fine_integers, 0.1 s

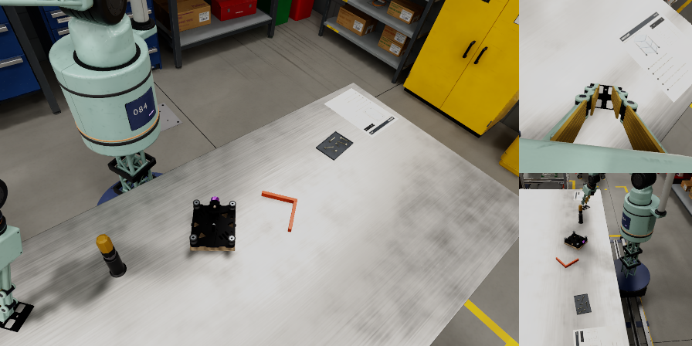R 228 -664 64, 13 -40 -91, -95 -31 0, 32. Base. Camera 876 -629 1011, -26 59 -76, 86 50 9
22759,-66428,6402,22934,-16727,5102,3225,0,0,0

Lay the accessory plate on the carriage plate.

22777,-66527,5902,22930,-16724,5094,3225,0,-8,-3
